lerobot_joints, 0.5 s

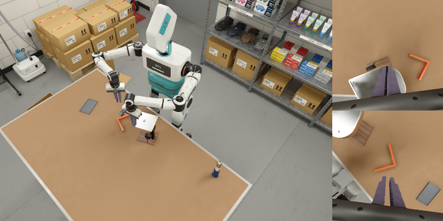R joints 84 45 -75 113 -90 102 -149, 410 -182 225, 0 -1 -100, 60 -80 0, 12. L joints 92 14 -85 76 -89 95 -117, 511 40 222, 0 0 -100, 2 -100 0, 5. Torso joints 376. Base. Camera 1201 757 1615, -51 -34 -79, -55 84 0
{"right_j1.pos": 84.0, "right_j2.pos": 44.6, "right_j3.pos": -74.7, "right_j4.pos": 113.4, "right_j5.pos": -89.6, "right_j6.pos": 102.2, "right_j7.pos": -148.6, "right_grip.pos": 9, "left_j1.pos": 91.9, "left_j2.pos": 13.9, "left_j3.pos": -85.3, "left_j4.pos": 76.2, "left_j5.pos": -89.4, "left_j6.pos": 95.5, "left_j7.pos": -116.5, "left_grip.pos": 4, "t1.pos": 375.9, "forward.pos": 0.0, "left.pos": 0.0, "turn_left.pos": 0.0}

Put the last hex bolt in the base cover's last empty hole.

{"right_j1.pos": 84.0, "right_j2.pos": 44.6, "right_j3.pos": -74.7, "right_j4.pos": 113.3, "right_j5.pos": -89.6, "right_j6.pos": 102.2, "right_j7.pos": -148.6, "right_grip.pos": 9, "left_j1.pos": 91.6, "left_j2.pos": 13.9, "left_j3.pos": -85.5, "left_j4.pos": 76.3, "left_j5.pos": -89.7, "left_j6.pos": 95.1, "left_j7.pos": -116.6, "left_grip.pos": 0, "t1.pos": 375.8, "forward.pos": 0.0, "left.pos": 0.0, "turn_left.pos": 0.0}
